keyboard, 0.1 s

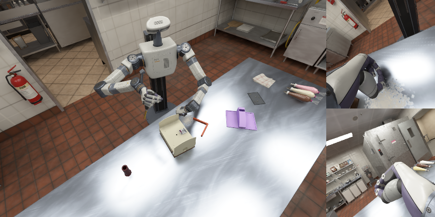R -61 629 617, 90 18 -40, -31 -37 -88, 0, tips 15 31 122, 20 38 121, 4 34 118, -10 38 74, -22 37 73. L 86 1076 856, 0 100 0, 86 0 -52, 0, tips 17 -39 107, 19 -51 108, 7 -43 70, -10 -40 63, -22 -40 56. Base. Camera 1075, -5 75 66, 100 7 0

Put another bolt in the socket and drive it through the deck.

L> f1
